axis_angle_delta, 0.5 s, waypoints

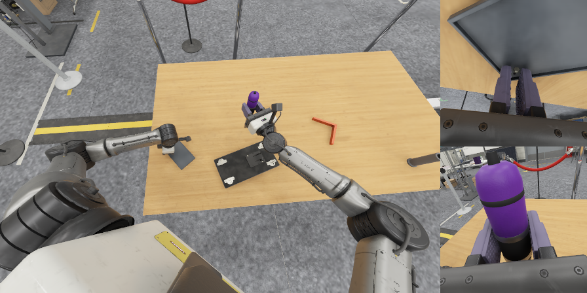R 562 133 1049, 50 87 2, 87 -50 0, 36. L 274 413 782, -23 24 -94, -72 -70 0, 11. Base. Head 34 68. Camera 207 31 1515, 30 20 -93, 56 -83 0

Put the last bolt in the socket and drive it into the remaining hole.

right position: 0.0 0.0 0.1; gripper: 0.0
left position: 0.0 0.0 0.0; gripper: 0.4
base: 0.0 0.0 0.0
